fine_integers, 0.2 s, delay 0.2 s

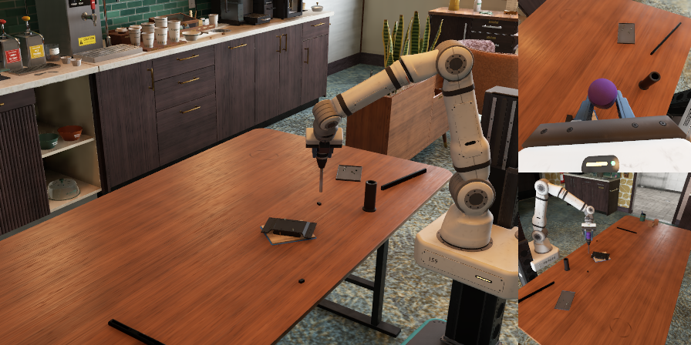R 213 -438 241, -49 -40 -78, -64 77 1, 37. Base. Camera 1685 611 930, -69 -62 -39, -67 74 0
21302,-43825,24069,8530,-23337,2857,3725,0,0,0

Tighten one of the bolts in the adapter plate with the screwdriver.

29866,-47571,21500,11103,-22370,3860,87,2,-1,-5
